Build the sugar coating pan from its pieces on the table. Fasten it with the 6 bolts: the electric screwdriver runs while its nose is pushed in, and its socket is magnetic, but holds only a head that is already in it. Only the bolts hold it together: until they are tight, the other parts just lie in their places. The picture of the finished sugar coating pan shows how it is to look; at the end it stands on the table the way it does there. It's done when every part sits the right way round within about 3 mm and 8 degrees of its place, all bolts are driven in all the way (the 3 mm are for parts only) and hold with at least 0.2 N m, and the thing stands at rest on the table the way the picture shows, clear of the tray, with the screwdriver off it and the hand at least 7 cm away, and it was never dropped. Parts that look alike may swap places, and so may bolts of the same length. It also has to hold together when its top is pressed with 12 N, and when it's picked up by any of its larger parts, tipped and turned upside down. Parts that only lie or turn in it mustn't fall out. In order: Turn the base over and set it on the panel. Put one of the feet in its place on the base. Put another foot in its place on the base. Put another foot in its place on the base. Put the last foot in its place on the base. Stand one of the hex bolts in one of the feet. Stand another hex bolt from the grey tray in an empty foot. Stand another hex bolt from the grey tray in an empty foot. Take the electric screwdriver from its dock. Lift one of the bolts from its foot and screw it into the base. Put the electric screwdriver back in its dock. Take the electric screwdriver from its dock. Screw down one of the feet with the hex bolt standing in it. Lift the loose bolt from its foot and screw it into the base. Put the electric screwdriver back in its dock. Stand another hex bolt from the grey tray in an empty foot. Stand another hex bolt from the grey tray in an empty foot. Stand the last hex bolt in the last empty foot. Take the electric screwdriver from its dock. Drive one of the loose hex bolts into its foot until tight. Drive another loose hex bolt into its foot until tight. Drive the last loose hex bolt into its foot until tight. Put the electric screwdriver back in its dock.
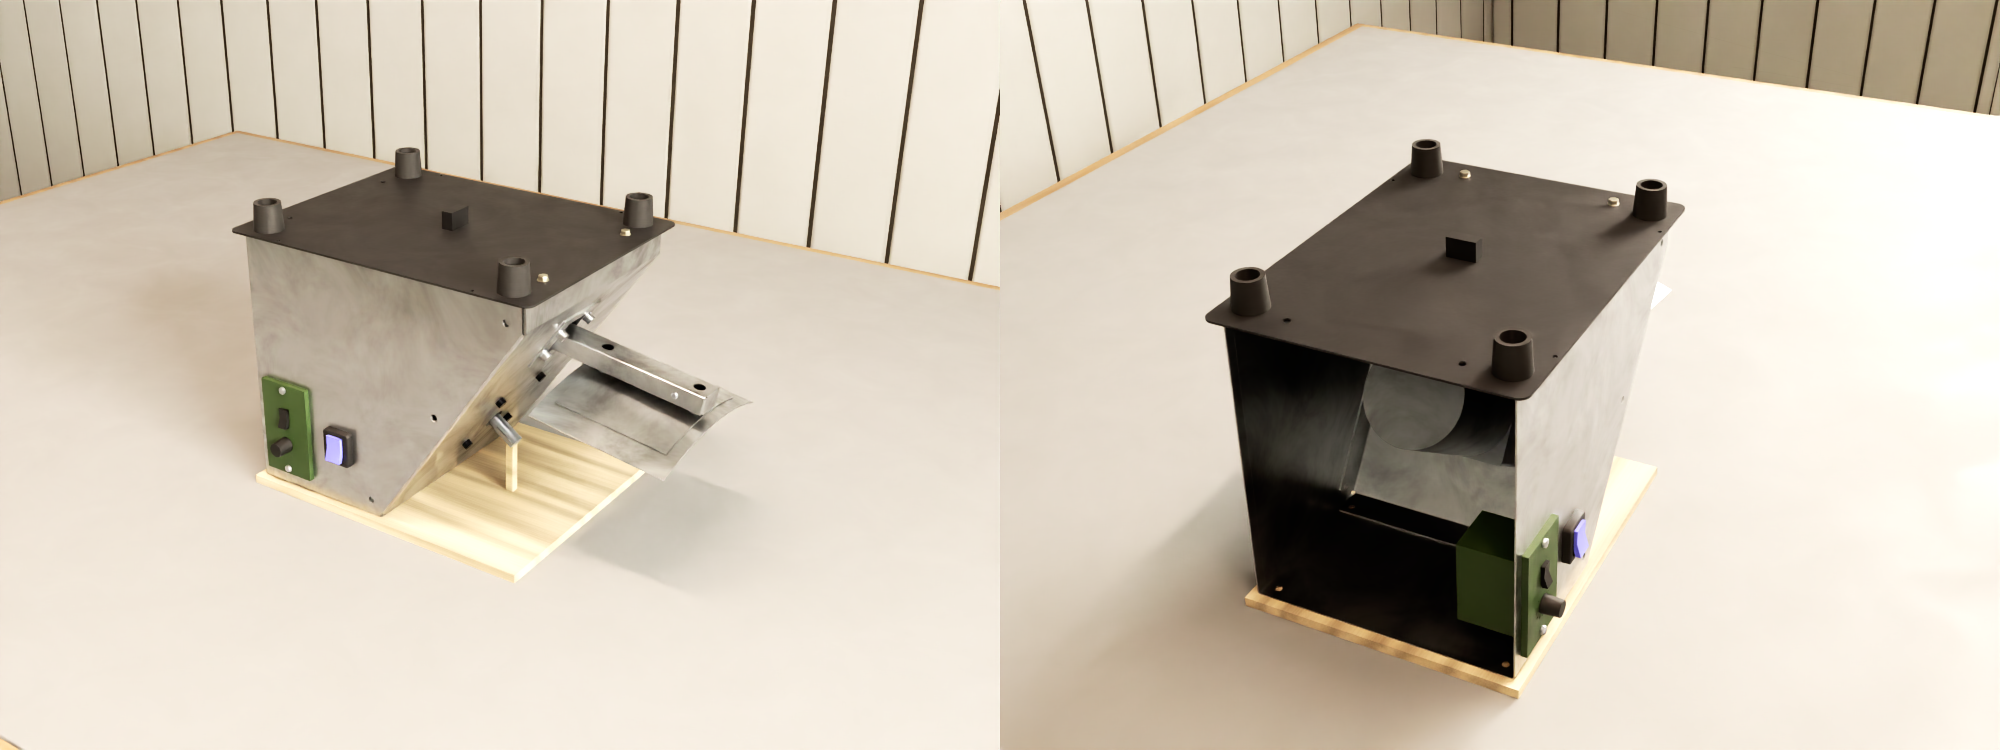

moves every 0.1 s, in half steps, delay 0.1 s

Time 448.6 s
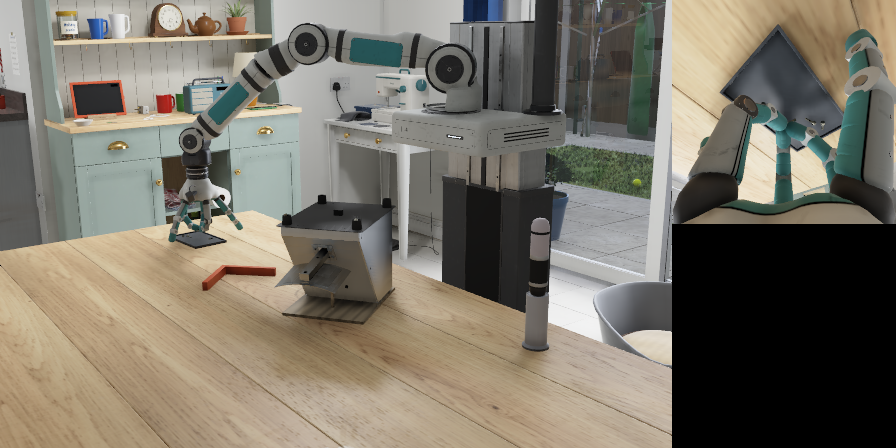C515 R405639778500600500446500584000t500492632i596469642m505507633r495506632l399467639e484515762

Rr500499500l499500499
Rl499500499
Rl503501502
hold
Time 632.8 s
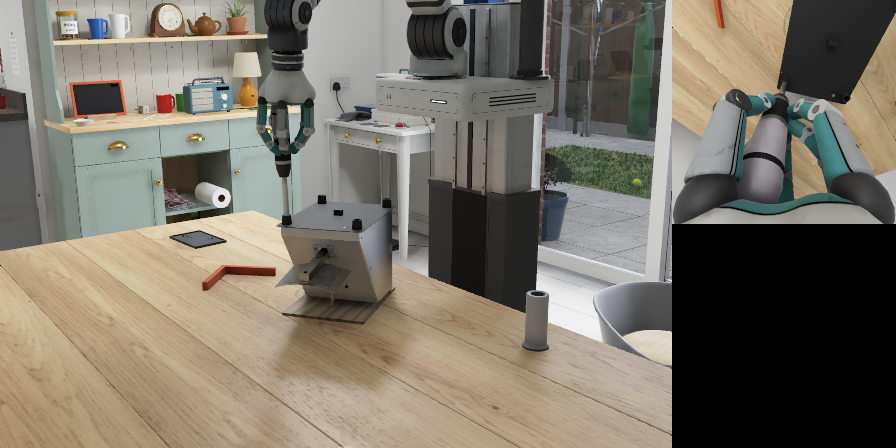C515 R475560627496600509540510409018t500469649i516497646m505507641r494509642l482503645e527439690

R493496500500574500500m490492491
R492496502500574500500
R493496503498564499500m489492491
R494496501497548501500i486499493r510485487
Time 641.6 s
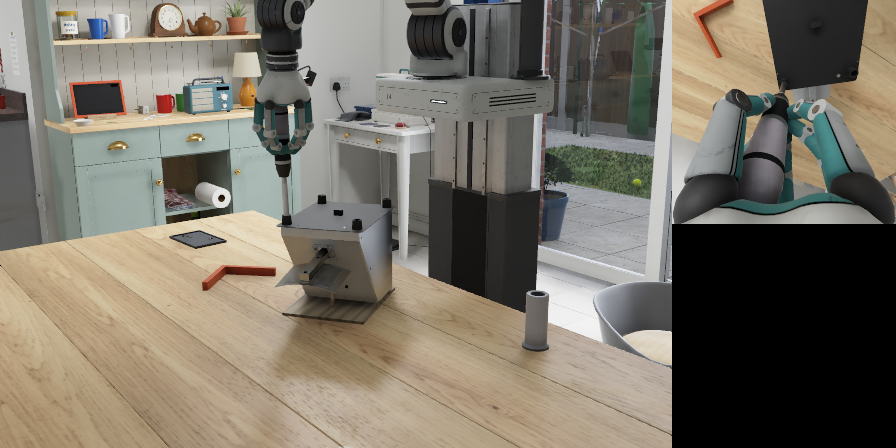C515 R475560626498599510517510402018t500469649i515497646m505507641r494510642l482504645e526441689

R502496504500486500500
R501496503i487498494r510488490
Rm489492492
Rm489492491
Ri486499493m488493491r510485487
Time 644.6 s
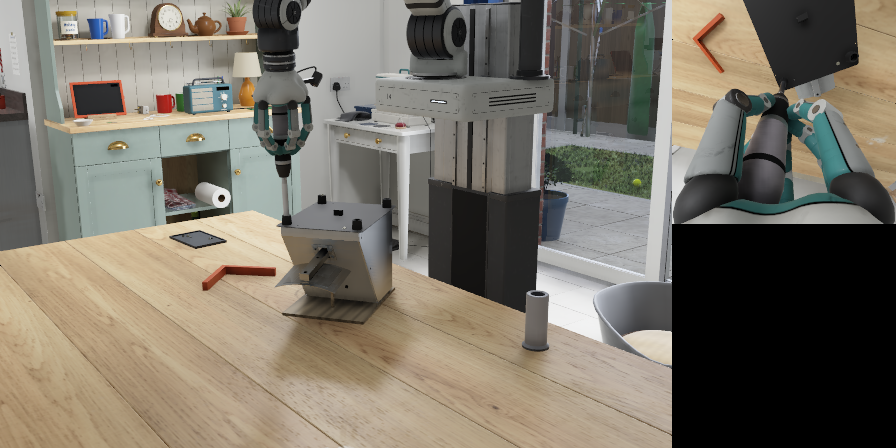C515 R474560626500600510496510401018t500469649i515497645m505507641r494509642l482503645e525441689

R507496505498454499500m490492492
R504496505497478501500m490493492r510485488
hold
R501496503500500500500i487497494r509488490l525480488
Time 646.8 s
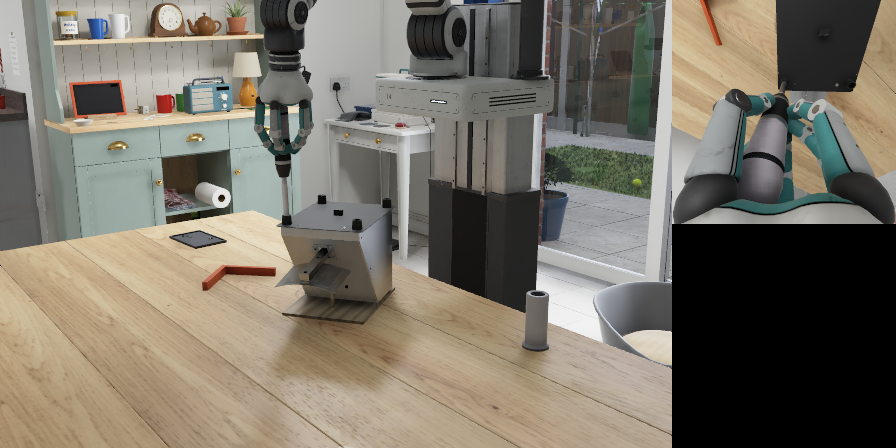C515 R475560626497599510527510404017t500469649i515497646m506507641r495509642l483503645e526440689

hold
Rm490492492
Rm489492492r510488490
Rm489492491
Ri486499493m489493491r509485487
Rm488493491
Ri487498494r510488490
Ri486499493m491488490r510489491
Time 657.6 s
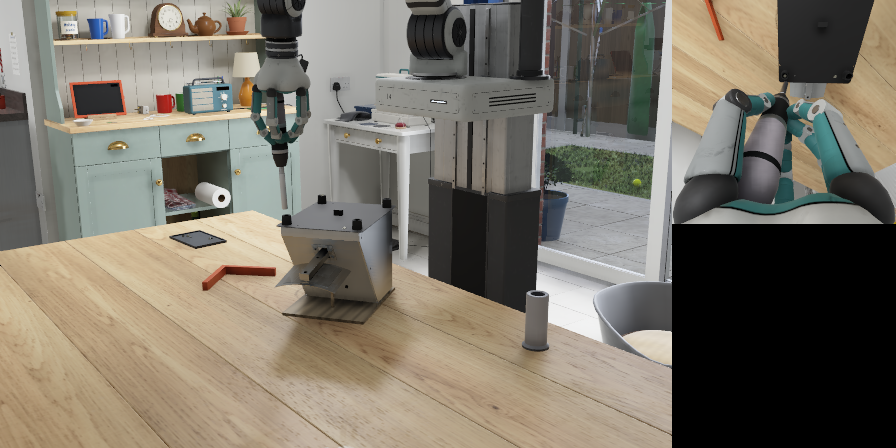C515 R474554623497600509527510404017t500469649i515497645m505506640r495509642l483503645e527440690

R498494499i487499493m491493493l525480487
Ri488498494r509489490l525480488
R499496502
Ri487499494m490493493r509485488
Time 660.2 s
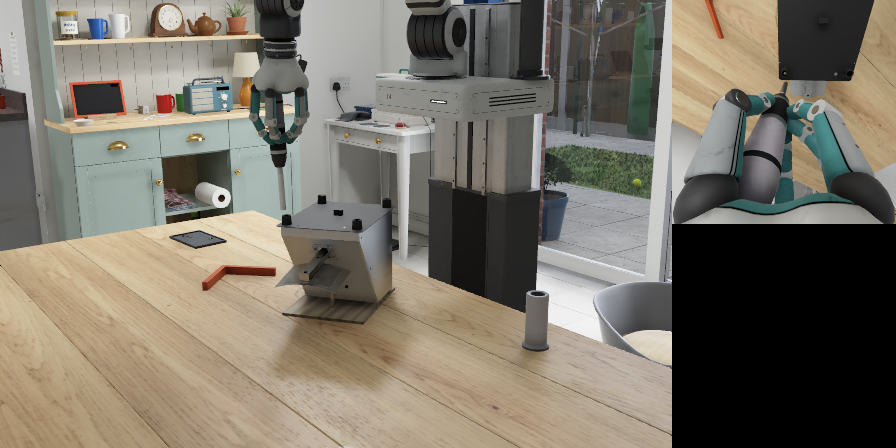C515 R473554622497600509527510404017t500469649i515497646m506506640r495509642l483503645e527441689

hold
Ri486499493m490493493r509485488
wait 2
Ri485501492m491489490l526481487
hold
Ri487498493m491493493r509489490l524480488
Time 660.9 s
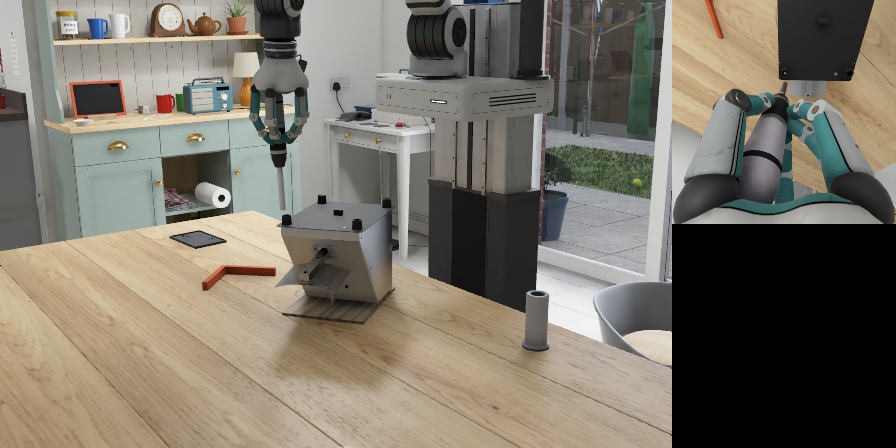C515 R473554622497600509527510404017t500469649i515497646m506506640r495509642l483503645e527441689

hold
Ri486499493m490494493r509485488l525480488
hold
Ri487499493
Ri485501492m491489490l526481487
hold
Ri487499493m491493493l525480488
hold
Rm490494493
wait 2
R505500513502500501500i486501492m491489490l526481487
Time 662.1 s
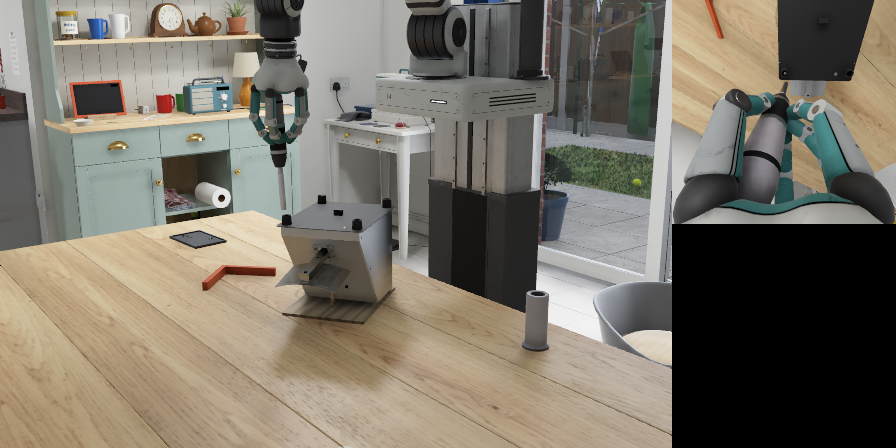C515 R473554622497600509527510404017t500469649i515497645m506506640r495509642l483503645e527441689

R512506525502500504500
R514508526502500504500i487499493m491493493l525480487
R511508520502500504500
R505506511m490494493
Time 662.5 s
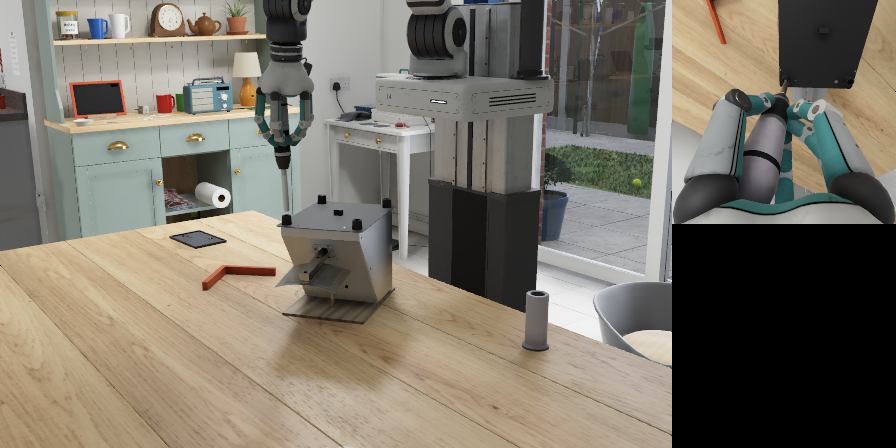C515 R475556626494599510527512404017t500469649i515497645m506506640r495509642l483503645e528439690

hold
Ri487499494
Ri486501492m491489490l526481487
hold
Ri487499493m491493493l525480488
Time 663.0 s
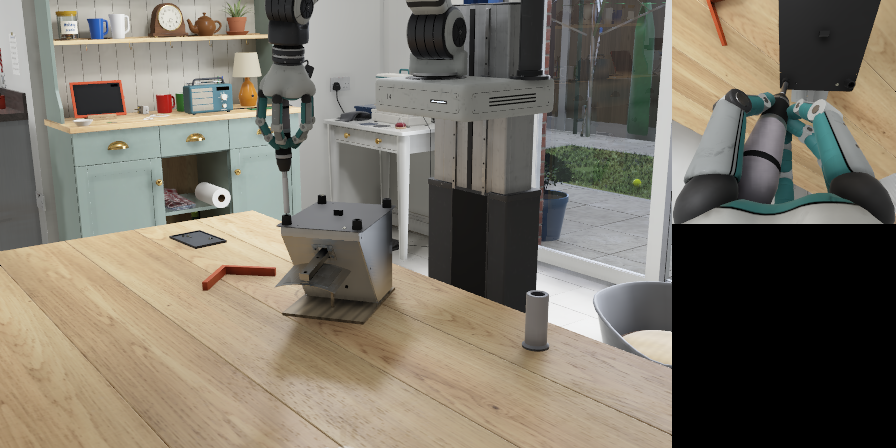C515 R476557626494599511527512405017t500469649i515497645m506506640r495509642l483503645e528439690

Rm490494493
hold
Ri487499494
Ri486501493m491489491l526481487
R501498503
Ri487499493m491493493l525480488
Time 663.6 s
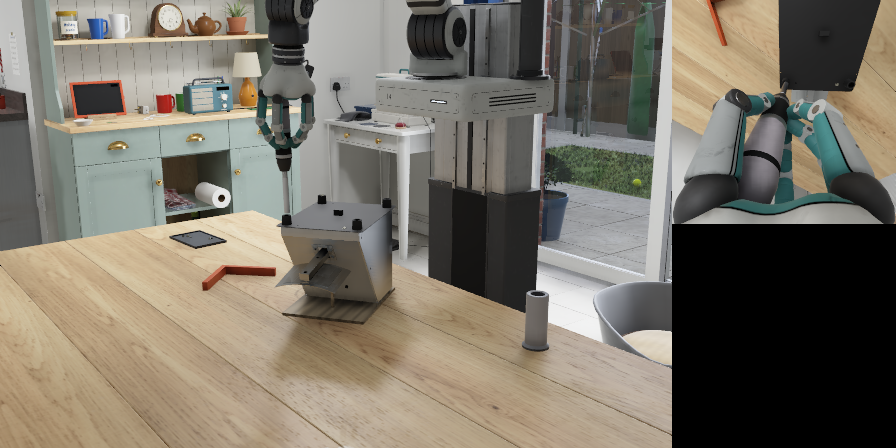C515 R476557626494599511527512405017t500469649i515497645m506506640r495509642l483503645e528439690

R502498504i487498494r509489490
R502498504m490493493
R501498503i487499493r509485488
R499498504m489494492
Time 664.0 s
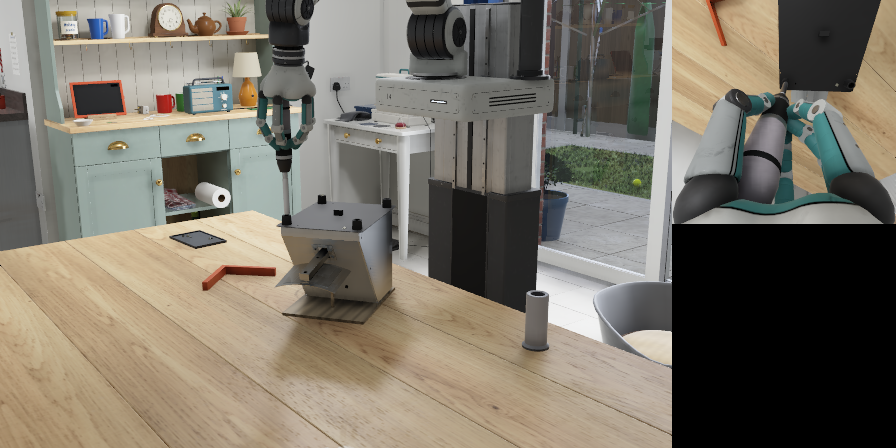C515 R476557626494599511527512405017t500469649i515497646m506506640r495509642l483503645e528439690

R499500504
hold
R501498503i486501492m491489490l526481486
R501498503l526481487
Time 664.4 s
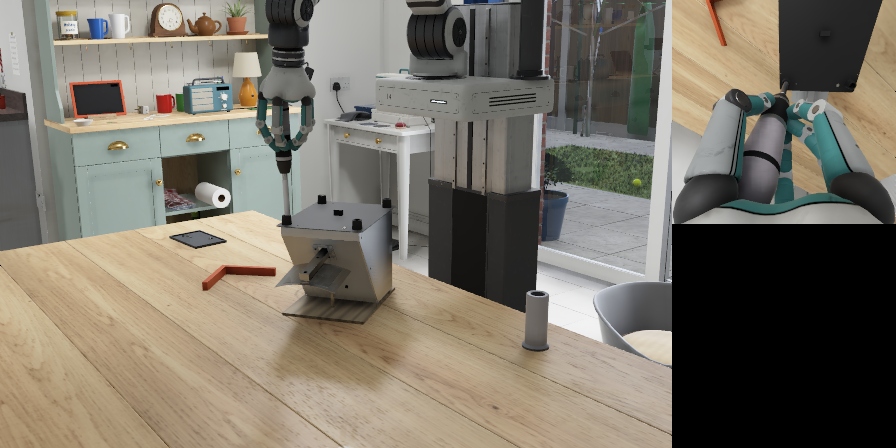C515 R475558626494599511527512405017t500469649i515497645m505506640r495509642l483503645e528439690

R501500503i487499493m491493493l525480487
Ri487499494l525480488
R502500504m490494493
hold
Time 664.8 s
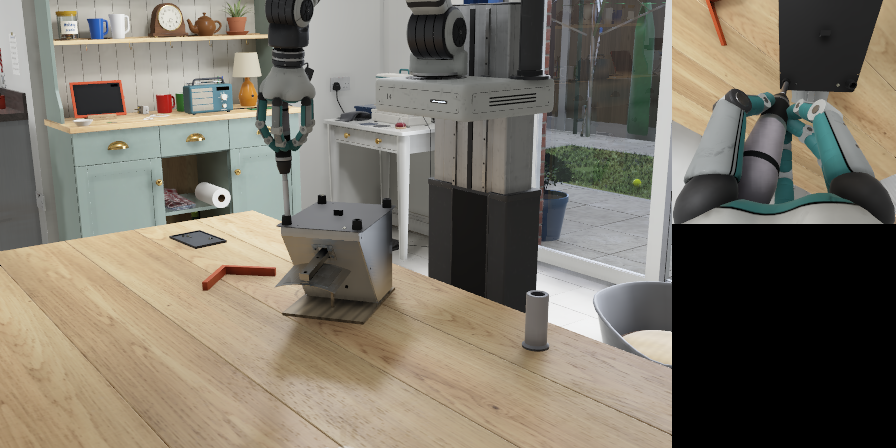C515 R475558626494599511527512405017t500469649i515497645m506506640r495509642l483503645e528439690

hold
hold
Rm489494492
hold
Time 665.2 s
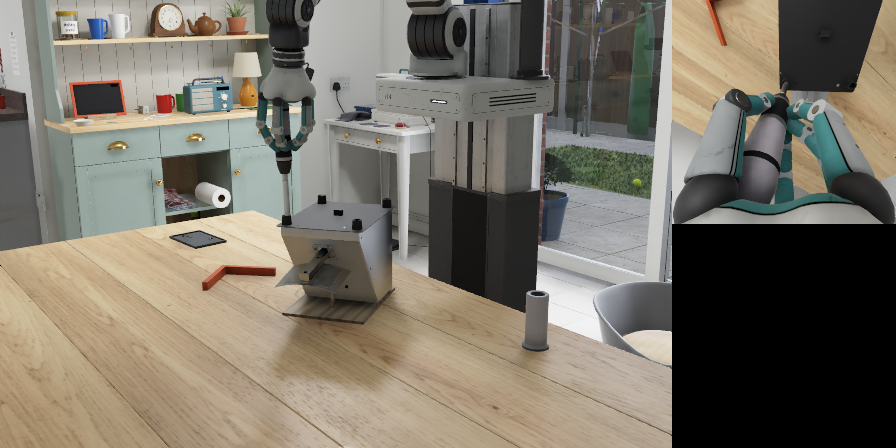C515 R476558626494599511527512405017t500469649i515497645m506506640r495509642l483503645e528439690

Ri486501492m491489491l526481487
R501498503
Ri487499493m491493493l525480488
R500496500
Rm490494493
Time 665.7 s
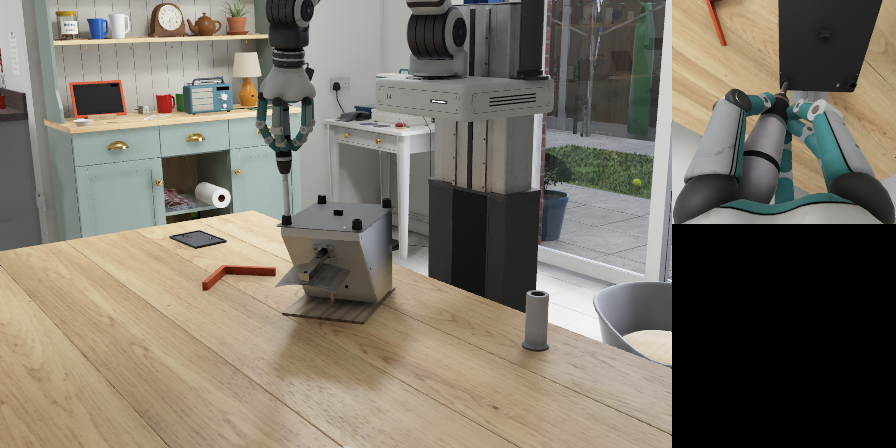C515 R476558626494599511527512405017t500469649i515497645m506506640r495509642l483503645e528439690

R502498501i487499494
R505498503
hold
R503498507m489494492
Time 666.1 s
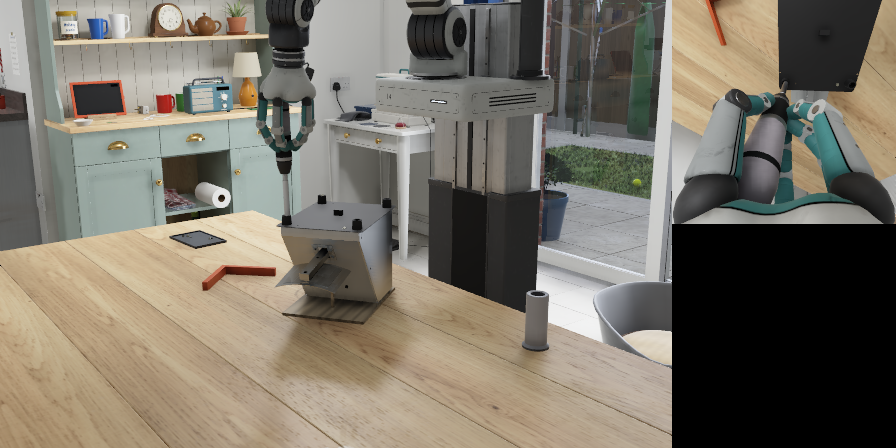C515 R476558626494599511527512405017t500469649i515497645m506506640r495509642l483503645e528440690

R500498507
R497498508
R495498507i486501492m491489490l526481487
R496498502
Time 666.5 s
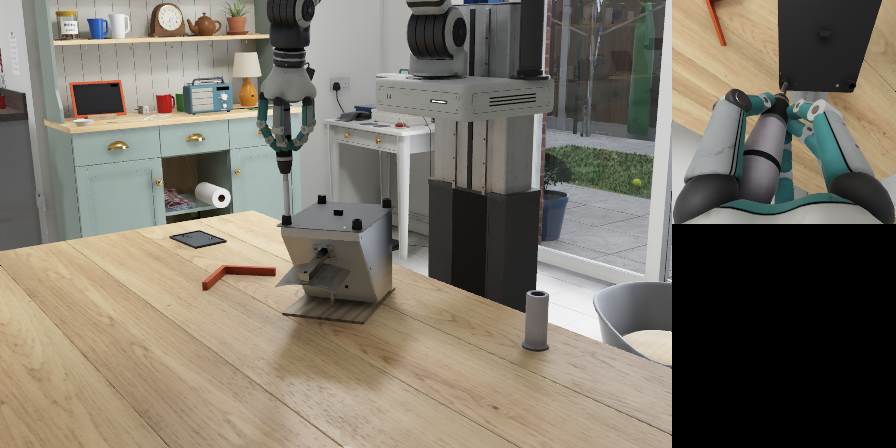C515 R476558626494599511527512405017t500469649i515497646m506506640r495509642l483503645e528439690

R497498501i487499493m491493493l525480488
R499498497
R501498498m490494493
R504498498
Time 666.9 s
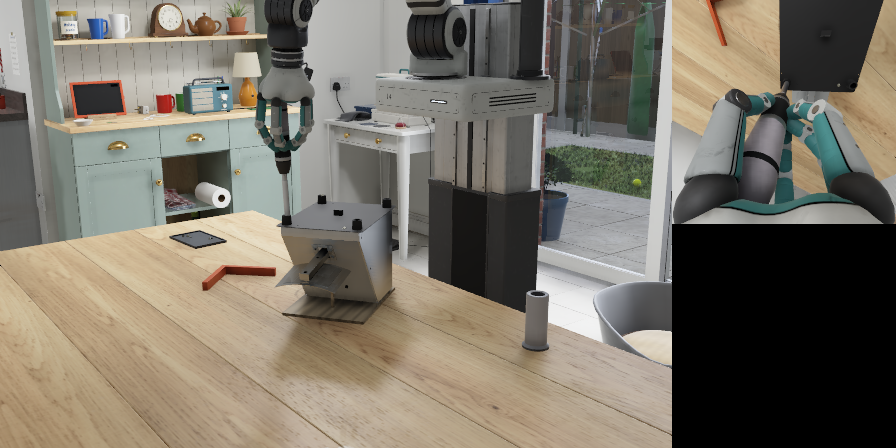C515 R475558626494599511527512405017t500469649i515497645m506506640r495509642l483503645e528440690

R506498502
R507498505i488499494l525480487
hold
R498498506i488498494m489493492r509488490l525480488
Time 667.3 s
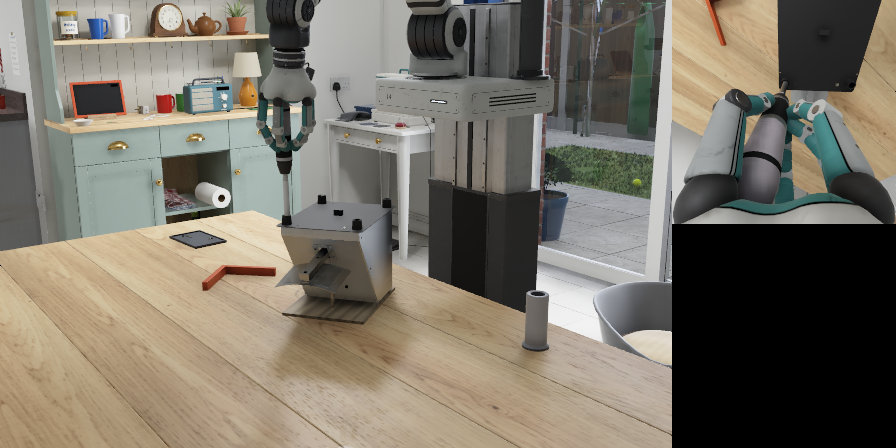C515 R476558626494599511527513405017t500469649i515497645m506506640r495509642l483503645e528440689

hold
Rm489494492r509486488l525480487
R501496503m488494492
Ri486501493m491489491l526481487
hold
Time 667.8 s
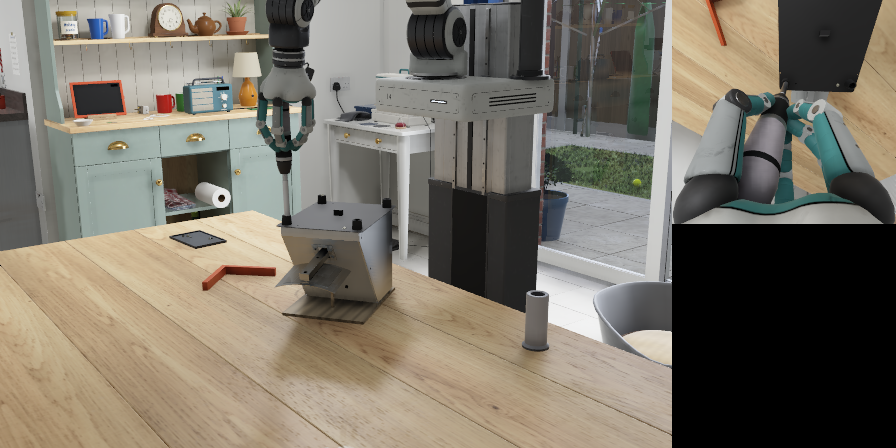C515 R476558626494599511527512405017t500469649i515497645m505506640r495509642l483503645e528439690

Ri487499493m491493493l525480487
Rl525480488
Rm490494493
Ri487499494
hold
R501498503m489494492
hold
R501500503
Ri486501492m491489491l526481487
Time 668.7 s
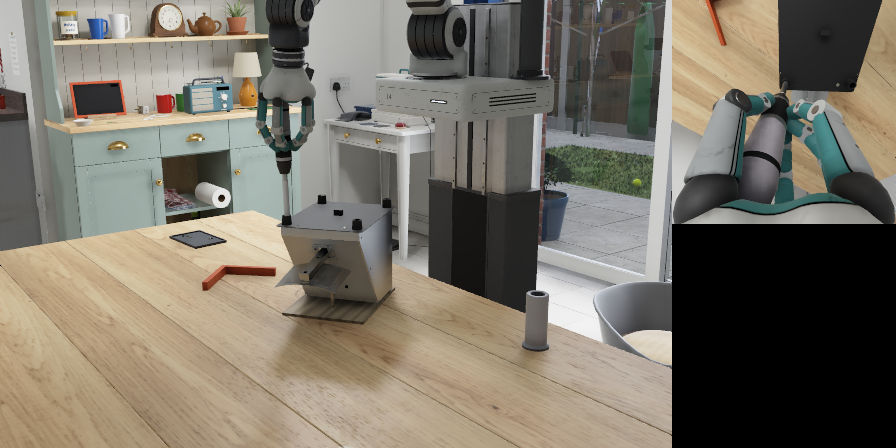C515 R476558626494599511527512405017t500469649i515497646m505506640r495509642l482503645e528440690

hold
Ri487499493m491493493l525480487
hold
Rm490494493
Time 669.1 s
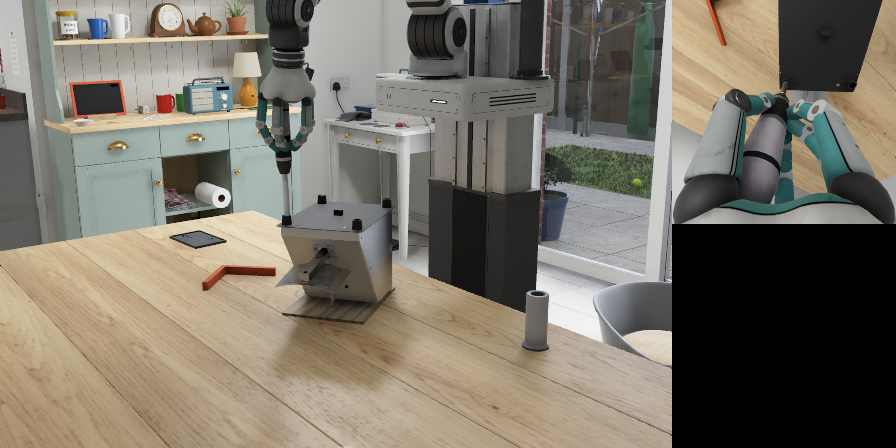C515 R476558626494599511527512405017t500469649i515497645m506506640r495509642l483503645e528440690

R501498506l525480488
Ri488499494
R501498503
Rm489494492
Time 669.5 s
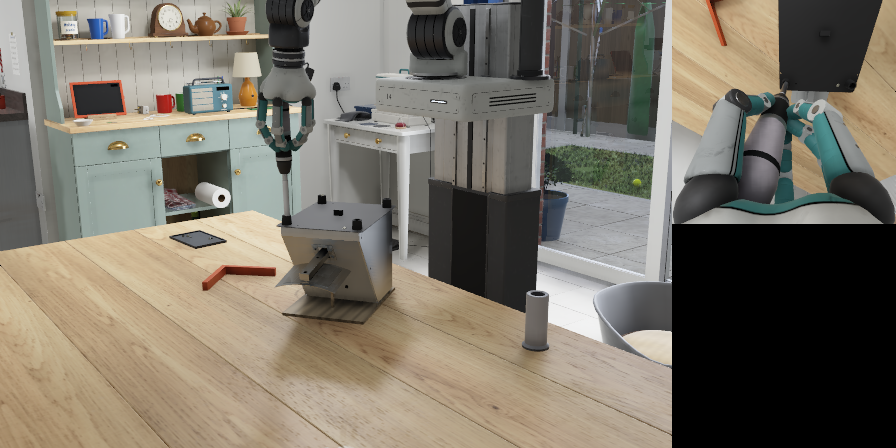C515 R476558626494599511527512405017t500469649i515497645m506506640r495509642l483503645e528439690

Ri488498494
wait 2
Ri486501492m491489491l526481487
hold
Ri487499493m491493493l525480487
Ri487499494l525480488
Rm490494493
hold
R502498504
hold
R501498506m489494492
R500498507
R497498505i488498494
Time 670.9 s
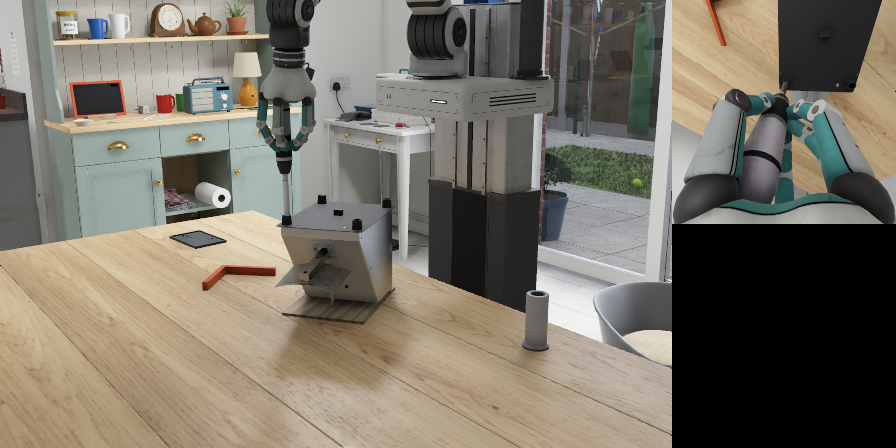C515 R476558626494599511527512405017t500469649i515497646m506506640r495509642l483503645e528439690

R496498502i486500492m491489491l526481487
R497498501
R501498498i487499493m491493493l525480488
Rm491494493
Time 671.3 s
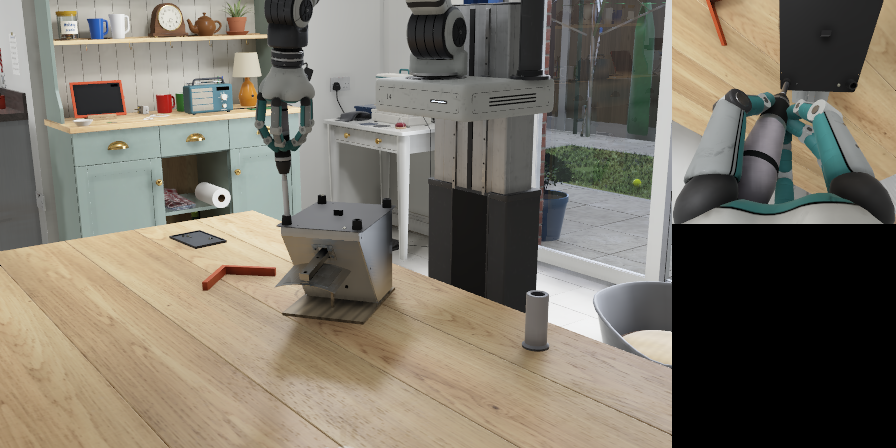C515 R475558626494599511527512405017t500469649i515497645m506505640r495509642l483503645e528440690

R506498499i488499494m490494493
R506498502
R505496503
R503496507
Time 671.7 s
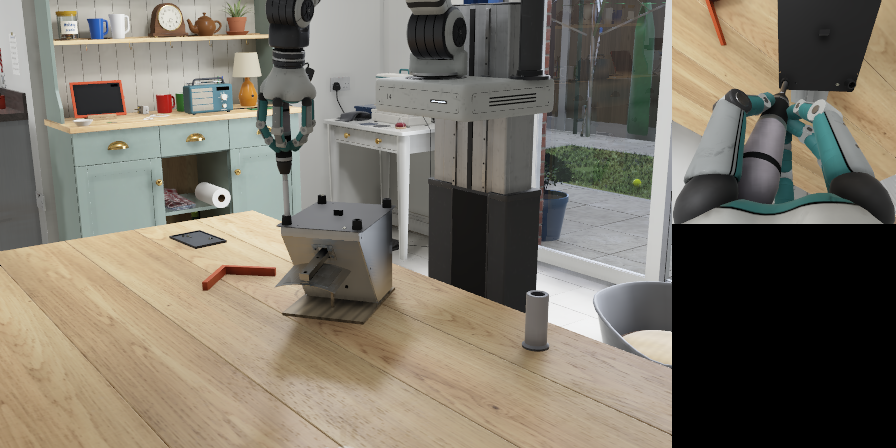C515 R476558626494599511527513405017t500469649i515497645m506506640r495509642l482503645e528440689

R502498508m489494492
R499498509i488498494
R497498508
R497498505i486500493m491489491l526481487
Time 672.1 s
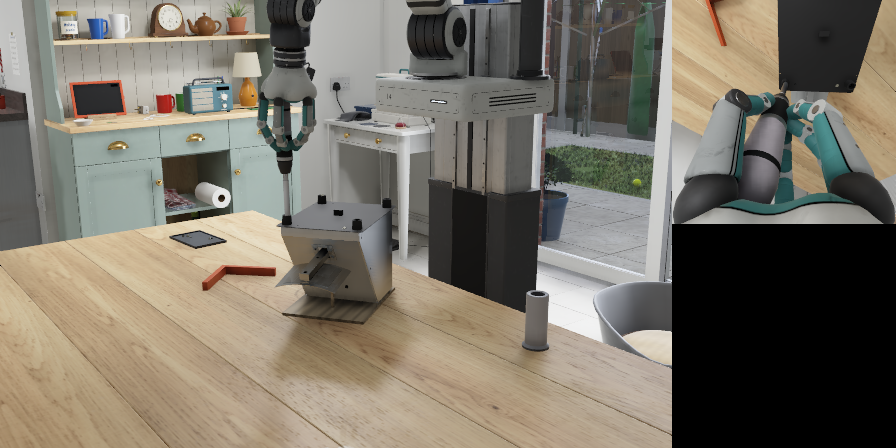C515 R476558626494599511527512405017t500469649i515497645m505506640r495509642l482503645e528439690

R500500500
Ri487499494m491493494l525480488
Rm491494493
Rm490494493
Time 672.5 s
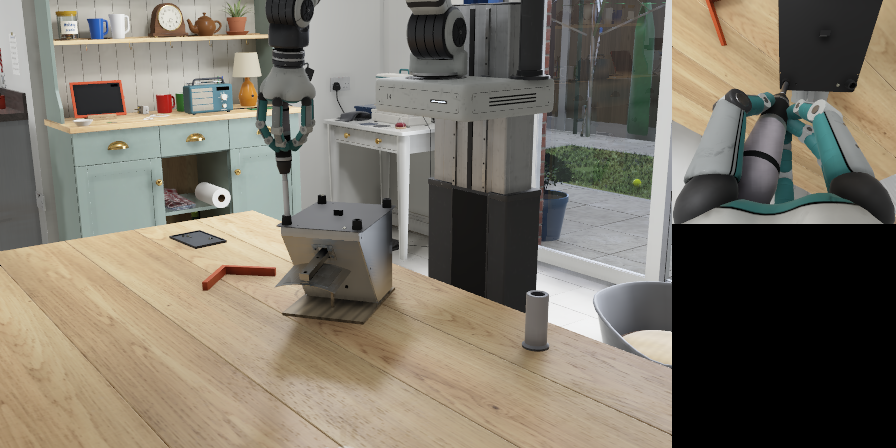C515 R476558626494599511527512405017t500469649i515497645m506505640r495509642l483503645e528439690

hold
hold
hold
Rm489494493
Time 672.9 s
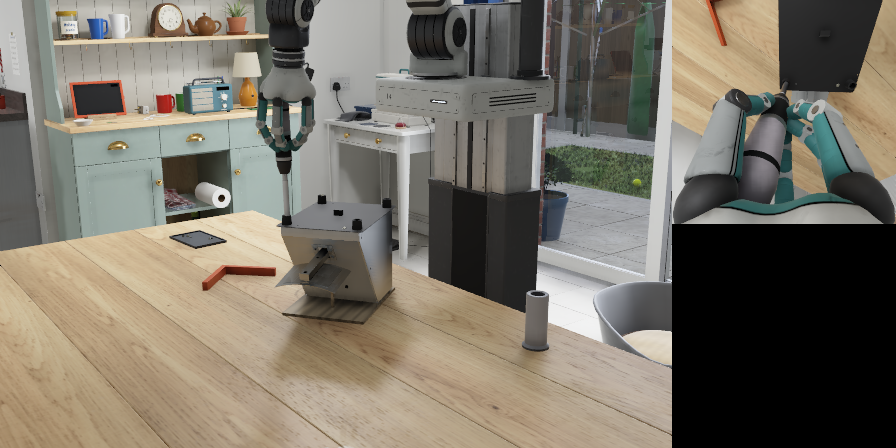C515 R476558626494599511527512405017t500469649i515497645m506506640r495509642l483503645e528439690

Ri488498494
Rm489494492
hold
R501498503m488494492
hold
Ri486501492m491489491l526481487
hold
Ri487499493m491493493l525480487
Rl525480488
Ri488499494m490494493
R501500503
hold
hold
Ri488498494m489494492
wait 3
Rm488494492l526480487
hold
hold
Ri486500492m491489491l526481487
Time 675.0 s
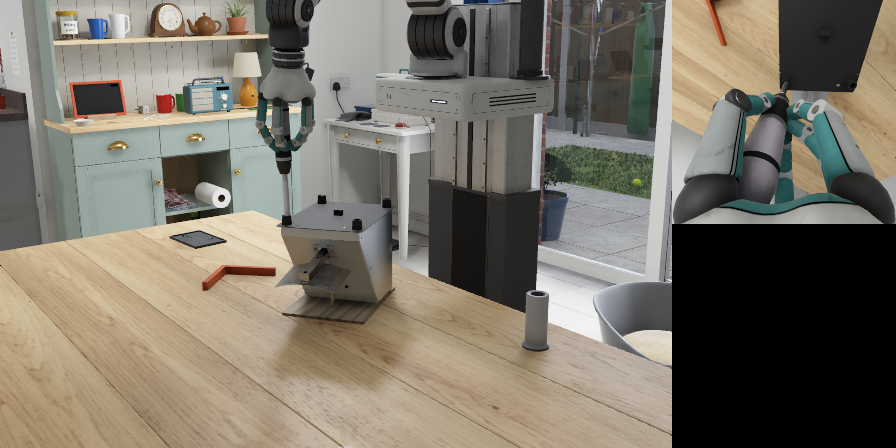C515 R475558626494599511527512405017t500469649i515497645m506505640r495509642l483503645e528440690

hold
R501498503t499534481i487499494m491493493l525480488
R499496504
Ri488499494m490494493
R499498502
hold
R500498500
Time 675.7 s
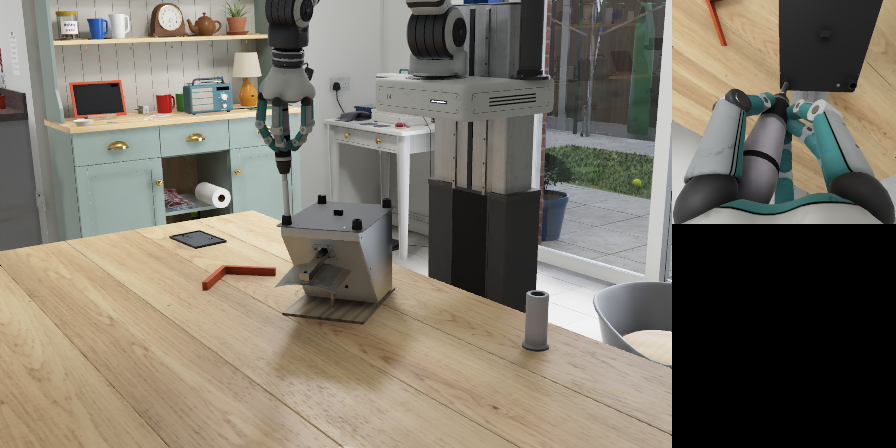C515 R475558626494599511527512405017t500469649i515497645m505506640r495509642l483503645e528440690

R503500499i488498494m489494493
R504500501
R507500505m489494492
R505498506l526480487
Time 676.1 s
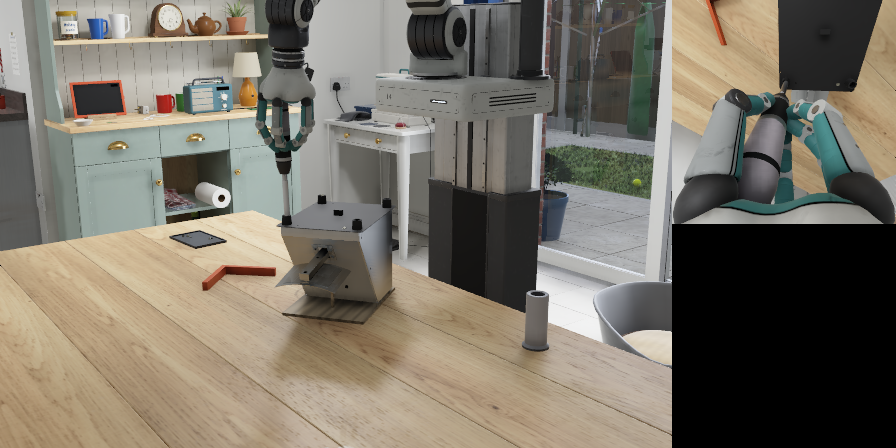C515 R476558626494599511527513405017t500469649i515497645m505506640r495509642l482503645e528440689

R502498508m488494492
R499498509
R497500508
R497500505i486501493m491489491l526481487
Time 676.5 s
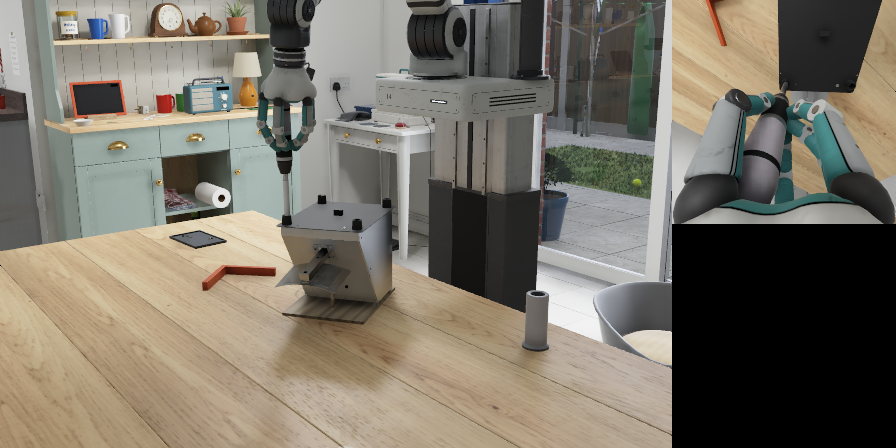C515 R476558626494599511527512405017t500469649i515497645m505506640r495509642l482503645e528439690

R496498502
R497498501t499534481i487499493m491493493l525480488
R499498497m491494493
R502498497
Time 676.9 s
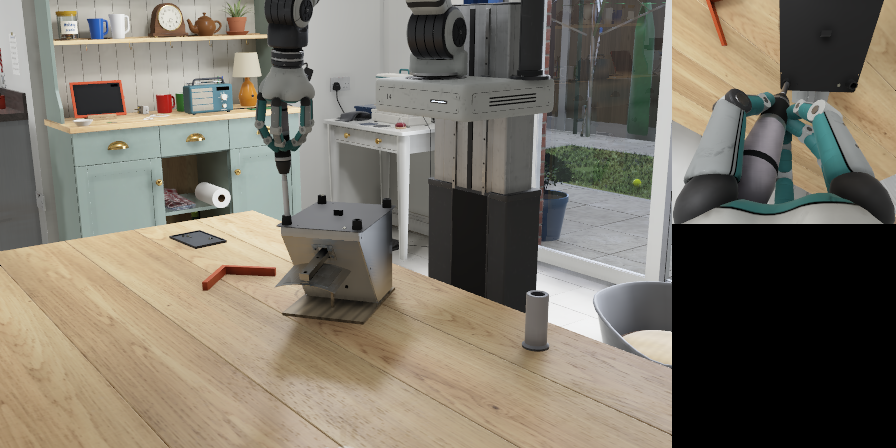C515 R475558626494599511527512405017t500468649i515497645m505505640r495509642l483503645e528440690

R504498501i488499494m490494493
R504496505
hold
R501498506
